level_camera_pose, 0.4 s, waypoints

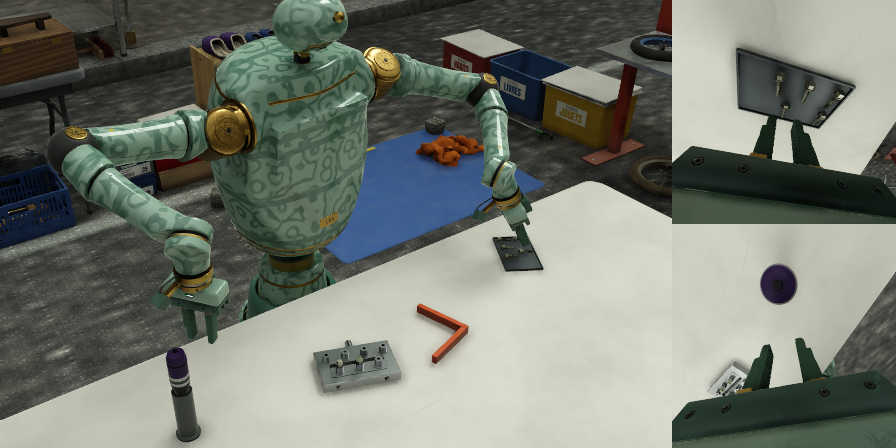R -262 938 1098, 0 100 0, -94 0 34, 32. L 463 1081 1624, 40 92 5, -11 0 99, 21. Base. Camera 1132, -1 54 84, 100 1 0
R434735524500600500406500534032 L616770656540592505489500599021 B500500500

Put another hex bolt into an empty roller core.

L616778656551586507488500599021
